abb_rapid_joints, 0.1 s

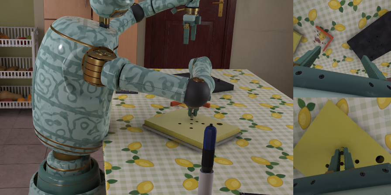R joints 97 29 -85 107 -121 92 -40, 493 -32 66, 0 28 -96, 100 0 0, 11. L joints 136 53 -98 78 158 -139 50, 563 379 290, 0 0 -100, 49 87 0, 110. Torso joints 182. Base. Camera 85 -1512 617, 14 94 -31, 99 -13 4
T_ROB_R: MoveAbsJ [97.0,28.5,-84.9,106.9,-121.3,92.2,-39.9], vmax, fine, tool0;
T_ROB_R: g_MoveTo 11.1;
T_ROB_L: MoveAbsJ [135.9,52.5,-98.5,77.6,157.9,-139.3,49.8], vmax, fine, tool0;
T_ROB_L: g_MoveTo 110.0;
Set_torso [182.1];
Set_base [0.0,0.0,0.0];

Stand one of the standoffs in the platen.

T_ROB_R: MoveAbsJ [96.6,28.2,-85.2,106.6,-121.8,91.8,-39.6], vmax, fine, tool0;
T_ROB_R: g_MoveTo 0.0;
